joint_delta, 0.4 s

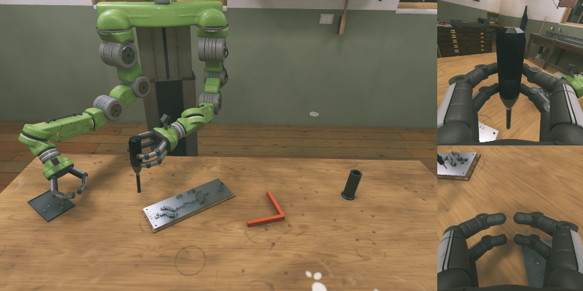R joints 45 -21 82 39 85 -114 58, 515 -369 57, 57 47 -67, 54 -83 -13, 10, tips 18 -13 131, 18 13 131, -18 13 131, -18 -13 131. L joints -23 -29 77 62 65 -46 61, 571 -147 228, 60 -80 -10, -79 -61 13, 27, tips 18 21 146, 18 -22 146, -18 -22 145, -18 21 146. Torso joints 591. Base. Camera 1292 -64 717, -81 20 -55, 23 97 1

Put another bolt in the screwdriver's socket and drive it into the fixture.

R424626499431207483714503t500498500i500502500m500501500r500499500 L604482472541545463417485t499471486i501544473m501543474r501459477
